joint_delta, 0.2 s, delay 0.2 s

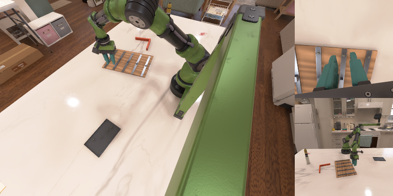R joints -45 48 -52 89 21 76 23, 463 91 75, -1 3 -100, 89 46 0, 26. Camera 12 442 530, 24 -44 -87, -88 -48 0

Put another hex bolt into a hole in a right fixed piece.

R502425604538404456219500
